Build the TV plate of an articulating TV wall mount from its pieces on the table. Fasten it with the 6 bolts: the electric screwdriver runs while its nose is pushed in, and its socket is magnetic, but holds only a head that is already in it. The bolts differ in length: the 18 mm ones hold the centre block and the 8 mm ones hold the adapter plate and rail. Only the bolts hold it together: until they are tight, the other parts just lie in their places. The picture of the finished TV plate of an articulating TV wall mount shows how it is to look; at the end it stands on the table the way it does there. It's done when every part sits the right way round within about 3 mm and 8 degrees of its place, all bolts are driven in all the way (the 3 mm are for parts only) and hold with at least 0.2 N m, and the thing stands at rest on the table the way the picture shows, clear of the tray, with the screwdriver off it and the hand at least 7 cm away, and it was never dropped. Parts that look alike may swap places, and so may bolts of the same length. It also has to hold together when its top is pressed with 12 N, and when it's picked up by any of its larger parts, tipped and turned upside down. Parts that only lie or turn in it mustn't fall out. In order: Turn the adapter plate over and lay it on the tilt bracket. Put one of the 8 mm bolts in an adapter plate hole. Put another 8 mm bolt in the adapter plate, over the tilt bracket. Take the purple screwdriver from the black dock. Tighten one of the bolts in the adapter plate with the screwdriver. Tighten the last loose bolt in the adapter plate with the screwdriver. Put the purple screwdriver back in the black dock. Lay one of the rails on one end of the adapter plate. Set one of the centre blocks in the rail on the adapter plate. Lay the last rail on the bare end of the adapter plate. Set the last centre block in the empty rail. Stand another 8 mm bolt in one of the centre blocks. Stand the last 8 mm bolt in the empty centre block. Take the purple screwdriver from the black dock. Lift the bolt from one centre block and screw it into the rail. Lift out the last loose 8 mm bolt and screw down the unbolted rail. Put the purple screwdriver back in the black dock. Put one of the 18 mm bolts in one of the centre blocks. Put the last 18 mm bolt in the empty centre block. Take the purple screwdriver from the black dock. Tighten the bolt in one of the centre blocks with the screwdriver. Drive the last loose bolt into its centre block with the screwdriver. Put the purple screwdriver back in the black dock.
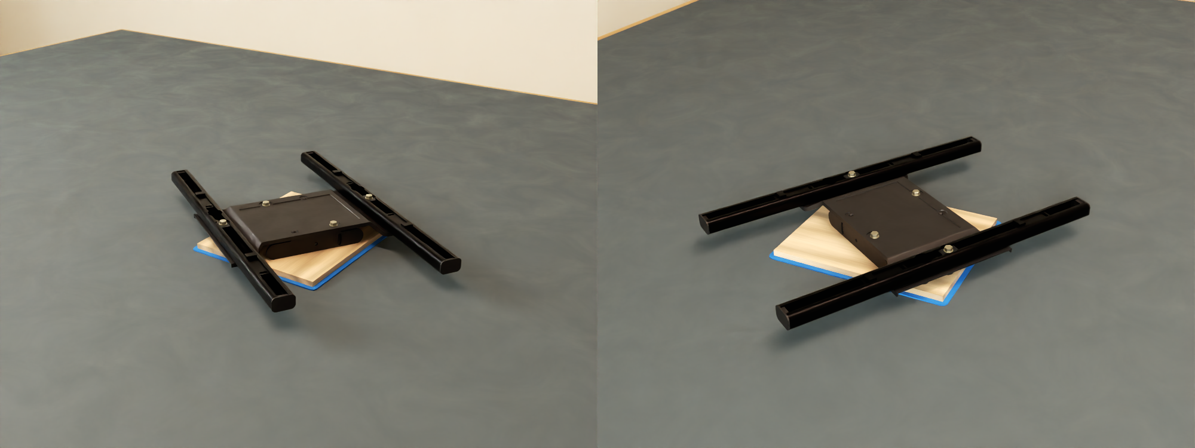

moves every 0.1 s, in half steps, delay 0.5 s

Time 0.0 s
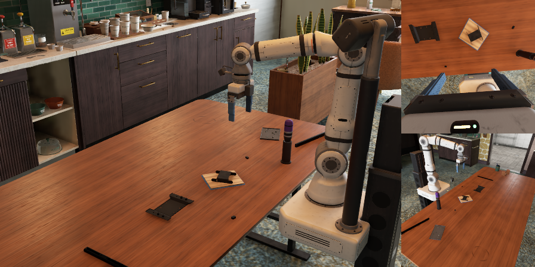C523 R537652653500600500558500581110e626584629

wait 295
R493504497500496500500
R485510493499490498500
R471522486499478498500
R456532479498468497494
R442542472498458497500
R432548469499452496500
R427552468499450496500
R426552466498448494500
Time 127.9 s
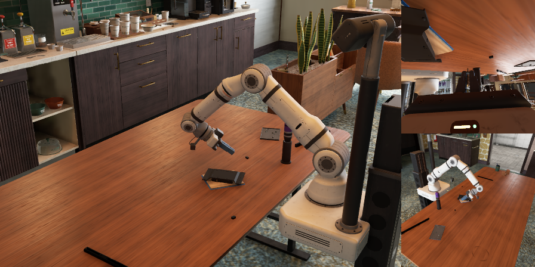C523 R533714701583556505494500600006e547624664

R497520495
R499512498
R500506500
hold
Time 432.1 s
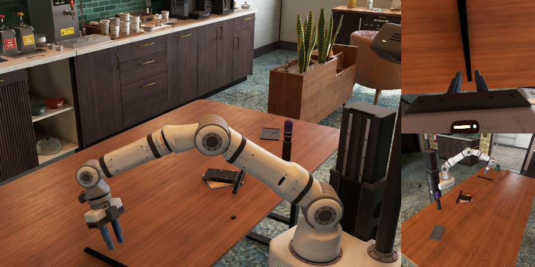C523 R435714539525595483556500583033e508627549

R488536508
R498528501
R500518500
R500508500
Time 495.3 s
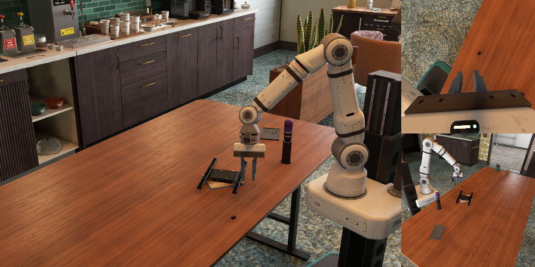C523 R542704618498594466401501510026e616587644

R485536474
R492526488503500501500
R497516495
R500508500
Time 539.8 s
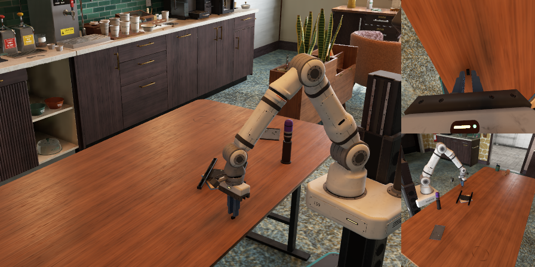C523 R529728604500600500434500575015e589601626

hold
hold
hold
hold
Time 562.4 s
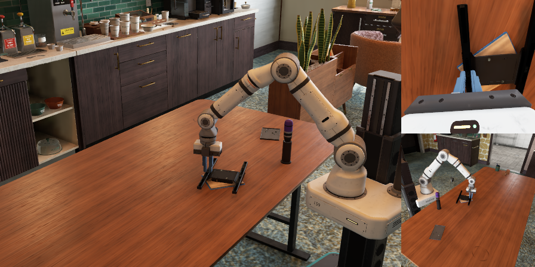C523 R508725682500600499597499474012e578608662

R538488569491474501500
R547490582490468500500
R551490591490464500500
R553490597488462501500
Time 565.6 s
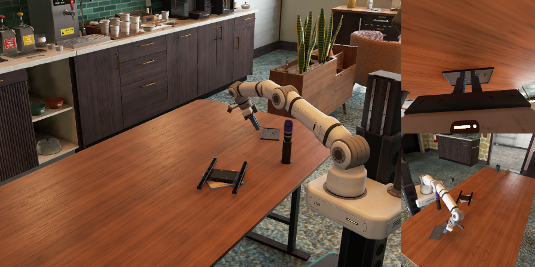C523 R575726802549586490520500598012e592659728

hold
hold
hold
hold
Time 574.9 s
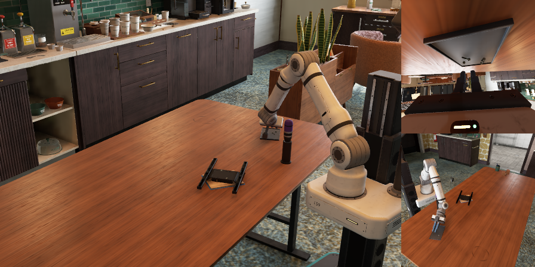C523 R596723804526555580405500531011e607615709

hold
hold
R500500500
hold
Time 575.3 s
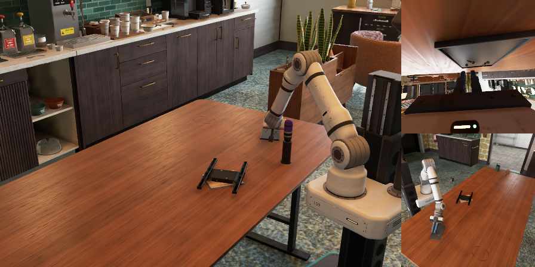C523 R598725805521552583403500524011e608617711

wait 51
R500502500
R502504499
R502506499
R502508499
R502510499
R503510501
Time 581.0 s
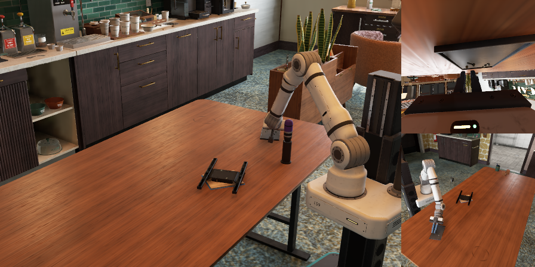C523 R597726805521552583403500524011e608617711

R500508500
R498506501
R498504501
R500504500
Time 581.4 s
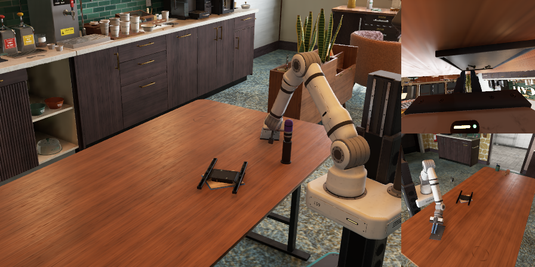C523 R598728804521552583403500524011e607618712

R502504499
R500500500
R500500500
hold
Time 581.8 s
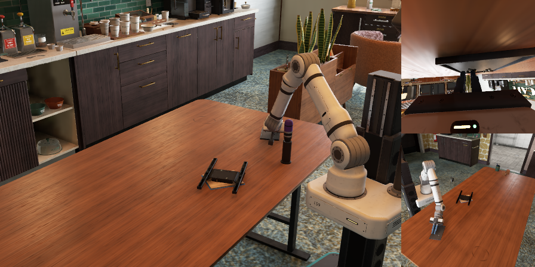C523 R598729805521552583403500524011e607619713

hold
hold
hold
hold
hold
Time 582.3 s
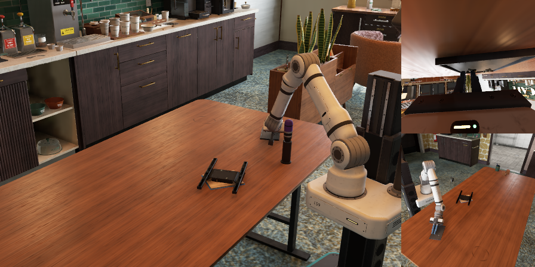C523 R598729805521552583403500524011e607619713

hold
hold
hold
hold
R500500500500500500489
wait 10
R500496500
R500486500
R498474497498502501500
R493468490496504501500
R485472481491506501500
R478482472485510503500
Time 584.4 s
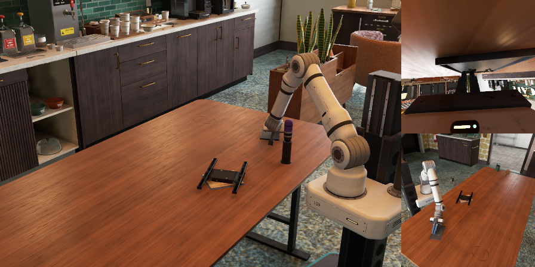C523 R598729805521552583403500524006e607619713

R472488463482514505500
R468490457480516506500
R464490452478516508500
R466492451477516509500
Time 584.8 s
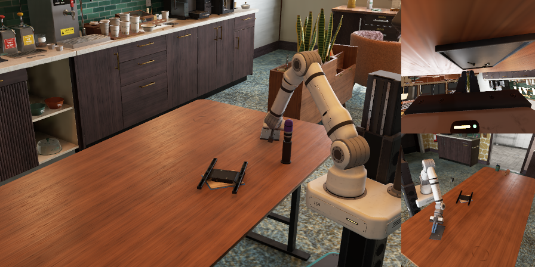C523 R597725804522554582403500526006e608616710

R466490451477516509500
R464492447475516510500
R462490446476518512500
R460490442475518513500
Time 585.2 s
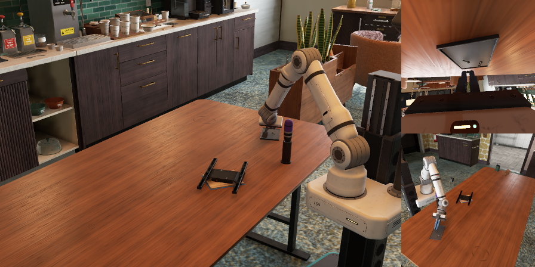C523 R592722797526563573406500534006e606612704

R458490439473520514500
R454488434471522518500
R450486428470524520500
R446486423469526522500
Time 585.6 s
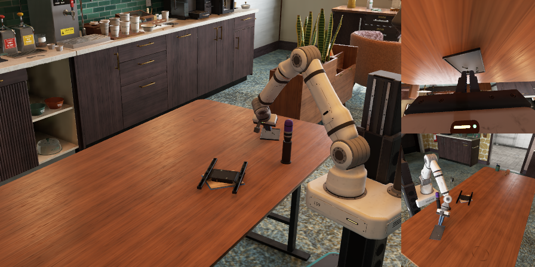C523 R583720786529577557411500545006e603608698

R443486418468528524500
R442486413468528527500
R440484410469530529500
R437488410472530529500
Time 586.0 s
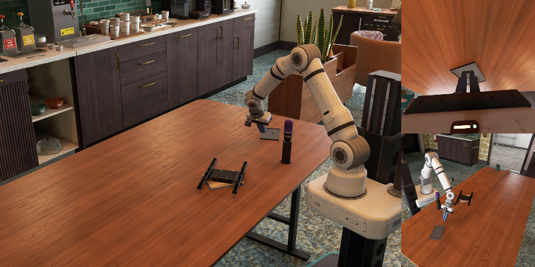C523 R574718773527589538418500558006e602606694

R436492411478530528500
R438500407483530521500
R440504406488530518500
R440506406491530516500
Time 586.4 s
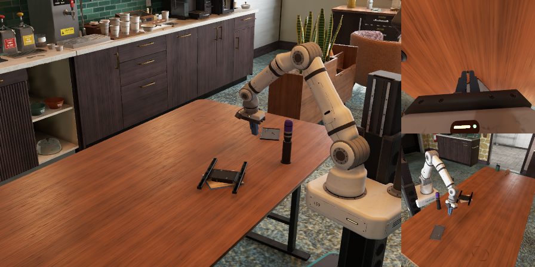C523 R563715756515598514430500572006e603603689

R439506408495530513500
R437506410495528511500
R436508408495528511500
R436508408496530512500
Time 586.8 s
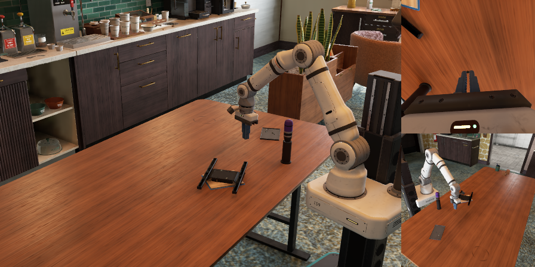C523 R551713741500600500444500583006e603601685

R437508410499530513500
R439508408499528513500
R439506408499528513500
R440504406499528513500
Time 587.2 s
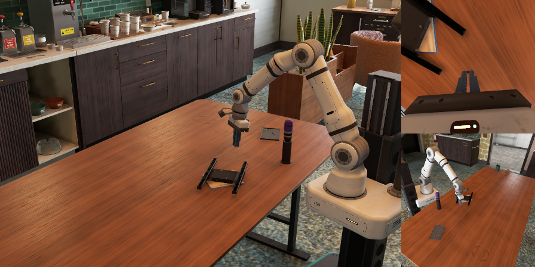C523 R536715720490599497464499593006e599598676

R440504410499526513500
R446504423500524510500
R460510442500518507500
R474518467501510504500
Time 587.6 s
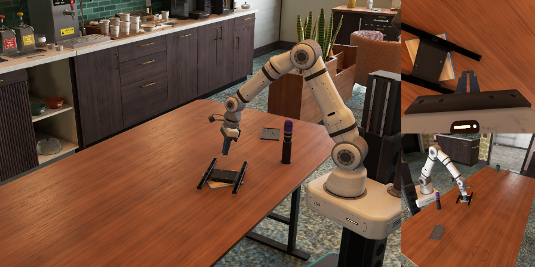C523 R525716704482598499482497598006e597598669

R487522485499506503500
R495522496
R499514498
R500506500
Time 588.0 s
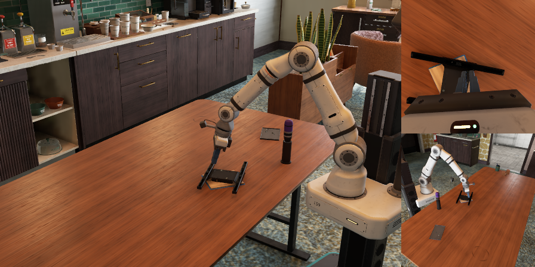C523 R513717686475597504501496600006e593598661

hold
hold
hold
hold
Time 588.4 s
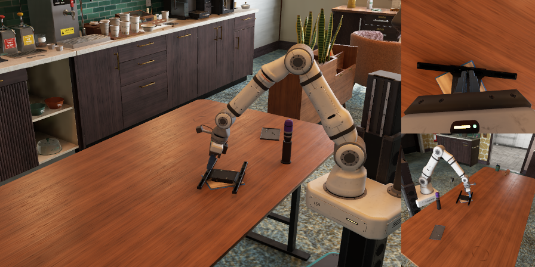C523 R509721682473596505507496600006e589600660

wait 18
R500502500
hold
R502504499
R503506501
R503508501
R501508502
R500506500
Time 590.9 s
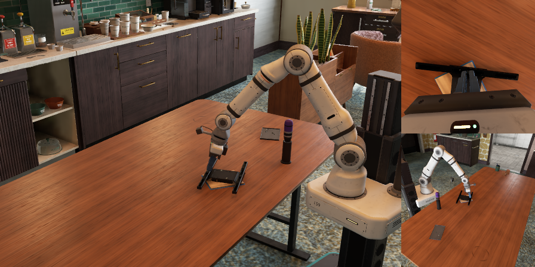C523 R509722682473596505507496600006e588600660

R500506500
hold
R500506500
R500508500500500500500
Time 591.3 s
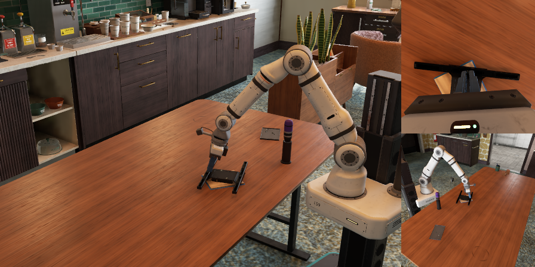C523 R509723682473596505507496600006e588601660

hold
R500500500
hold
hold
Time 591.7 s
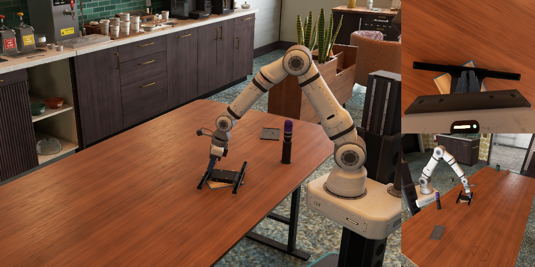C523 R509724682472596505507496600006e587601660

hold
hold
hold
hold
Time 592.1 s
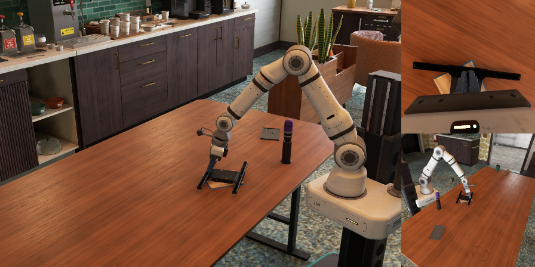C523 R509724682472596505507496600006e588601660

hold
hold
R499502498
hold
R501502497
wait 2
R502502499
R503504501
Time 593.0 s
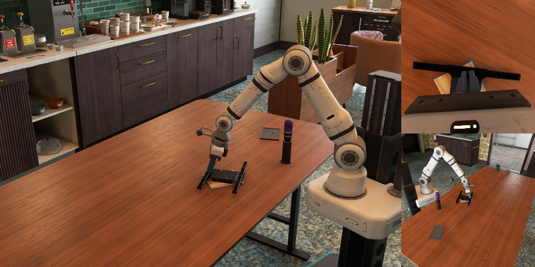C523 R509724682472596506507496600006e587601660

hold
hold
R499498503
hold
R498500501
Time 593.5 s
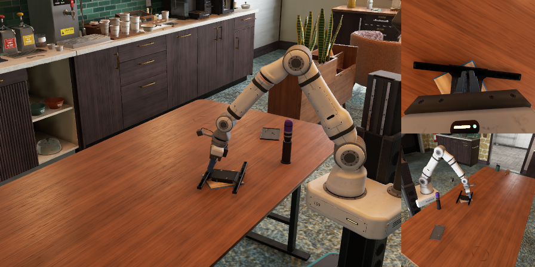C523 R509724681472596506507496600006e588601660

R499500498
R498500497
hold
R502500499
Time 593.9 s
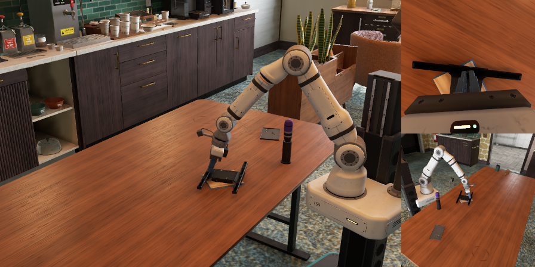C523 R509724682472596505507496600006e587601660

hold
R503498501
R501498502
hold
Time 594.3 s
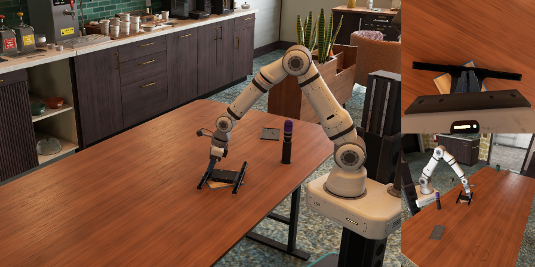C523 R509724681472596505507496600006e587601660

hold
R497500499
hold
hold
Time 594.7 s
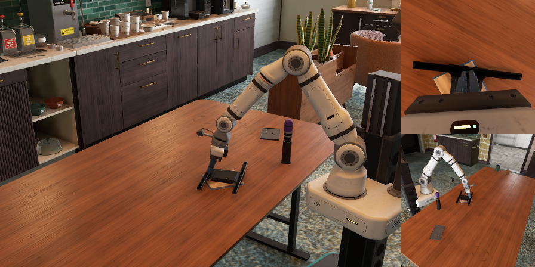C523 R509724682472596505507496600006e588601660

hold
hold
hold
hold
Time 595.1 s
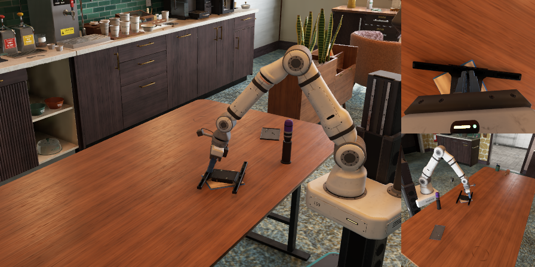C523 R509724682472596505507496600006e587601660

hold
hold
R501500502
hold
R500502500
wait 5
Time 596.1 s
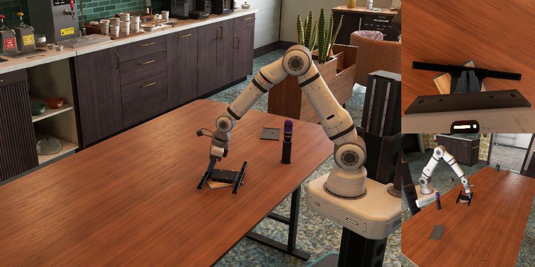C523 R509724682472596505507496600006e587601660

hold
R500498500500500500515
R500498500500500500507
hold
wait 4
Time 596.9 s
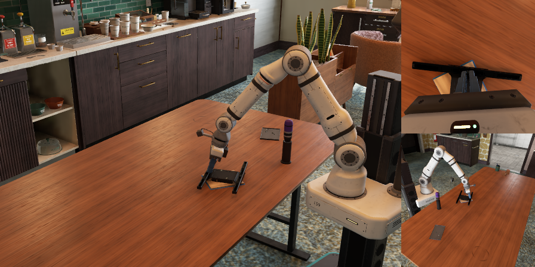C523 R509724682472596505507496600008e587601660

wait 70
R500498500
R500494500
R499486498
R500478500
R503474505501504497500
R507474514499508496500
R518482529499518491500
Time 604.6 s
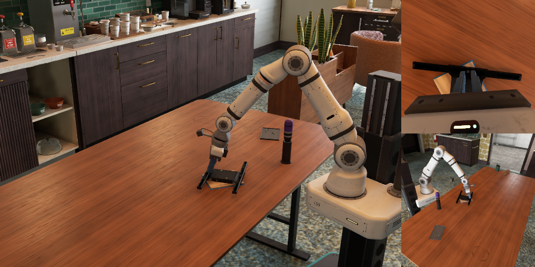C523 R509724682472596505507496600013e587601660

R529490546498528487503
R537494560496538483500
R542494568494546480496
R546492573492548478500
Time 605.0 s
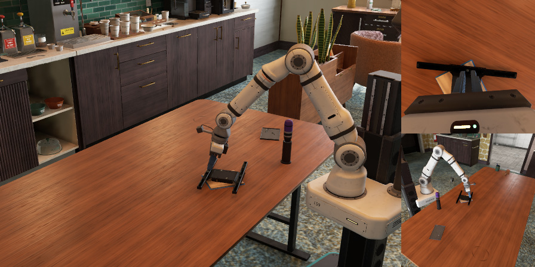C523 R510720682474596506509496600013e589599660

R546492573491548480500
R544492574489548481500
R544494577487548482500
R544494577485548481500
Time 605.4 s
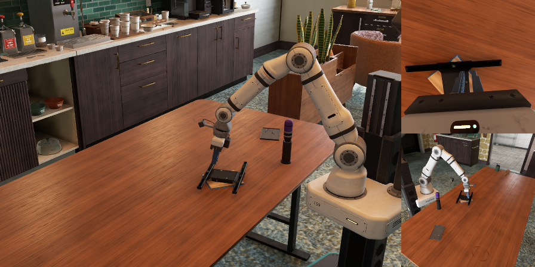C523 R516718692484598508529497596016e591599662

R544494577483548483500
R544494574484548484500
R545494571484548487500
R546494573482548488500
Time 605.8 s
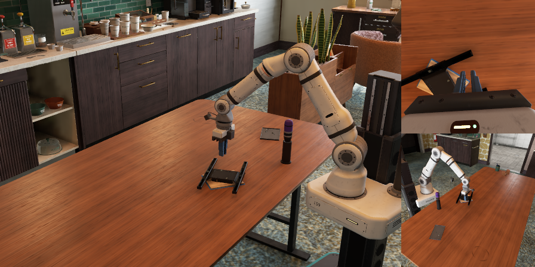C523 R525716706500600503559498581012e591601669

R545494576479548490500
R545496579477548492500
R545496579478548493500
R545498579479548495500
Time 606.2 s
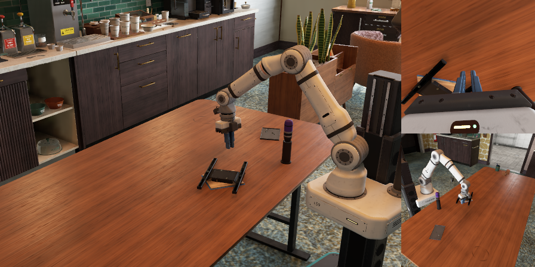C523 R534715721510599490582498557012e591605680

R545502579479548498500
R544508577478548500500
R544512577477548502500
R544510577478548503500
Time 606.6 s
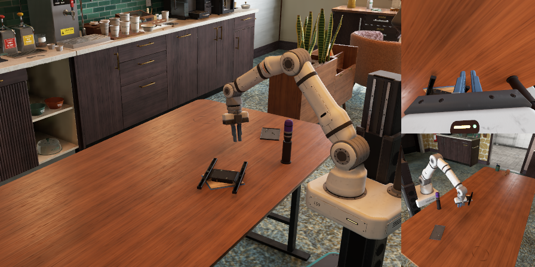C523 R545714739509595469598498522012e594612696

R543510580479548505500
R540510579478548508500
R539512580480548509500
R540512579481548511500
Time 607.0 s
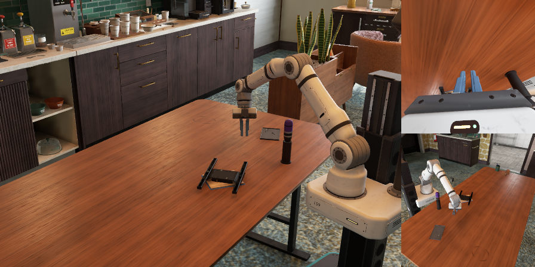C523 R553714752498590456600499492012e598618707

R544510577482548513500
R545512576483548514500
R545512579484548516500
R545512579485548517500
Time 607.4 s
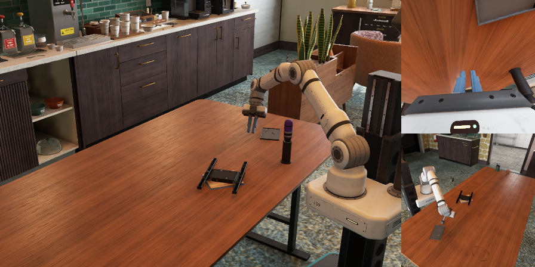C523 R562717770474580446590499456012e609631724

R546510577486548519500
R545508576488548521500
R545510576489548520500
R541510569491544518500
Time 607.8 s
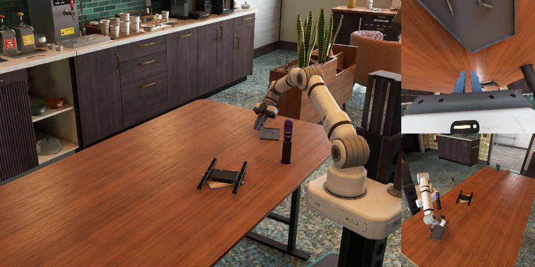C523 R570719784452571448573500432012e617638731

R534508559494538516500
R525512543496528512500
R517518527498518508500
R509520513
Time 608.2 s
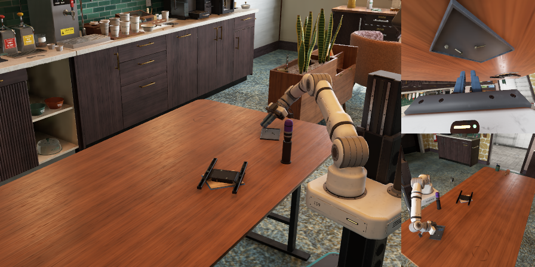C523 R580721800428559462547500412012e629647737

R503518505
hold
R500504500
R499500498
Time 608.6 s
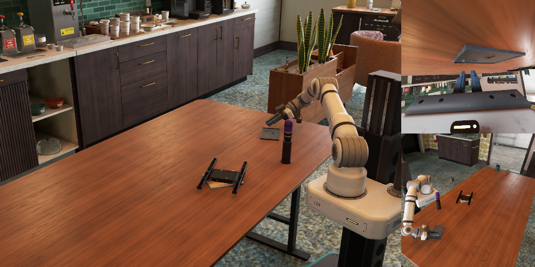C523 R587723810416549479524500403012e638652740

hold
hold
hold
hold
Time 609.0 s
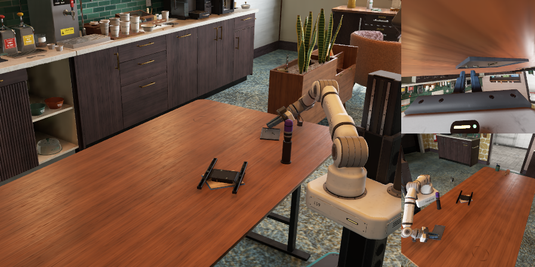C523 R588726812415548480523500403012e639655741

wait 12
R500500500
R501502502500502500500
R499504503
R498508501500502500500
R498510501500504500500
R498510501
R498508501
R498508501
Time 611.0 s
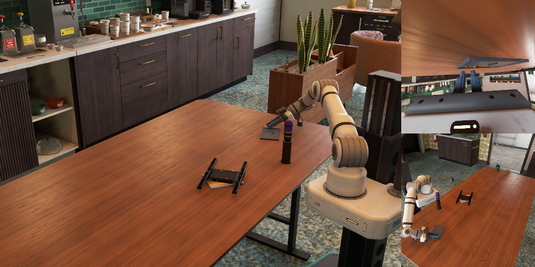C523 R588726812415548481522500402012e639655740

R498506501
R500504500
hold
R500500500
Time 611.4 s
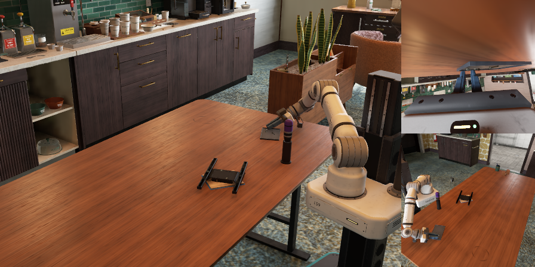C523 R587728812414548483520500402012e639655741

hold
hold
hold
hold
